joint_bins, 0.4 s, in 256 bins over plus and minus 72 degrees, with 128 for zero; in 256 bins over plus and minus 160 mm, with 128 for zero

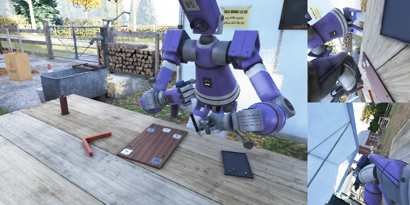R joints 63 6 -32 89 123 -48 21, 477 132 290, -55 73 40, 82 57 9, 0, tips 35 64 103, 20 38 68, 5 37 67, -9 33 62. L joints 64 40 -23 86 113 -96 -155, 489 141 99, 37 -80 -46, 92 38 9, 0, tips 20 -41 106, 20 -53 107, 7 -45 62, -10 -43 56. Torso joints 354. Base. Camera 1186 430 498, -77 -54 -35, -58 82 0

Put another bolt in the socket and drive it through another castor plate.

128 128 128 128 128 128 128 0 128 128 128 128 128 128 128 128 128 128 128 128 125 129 129 127 128 128 125 1 127 130 129 127 127 129 128 129 130 128 129 130 128 128 128 128
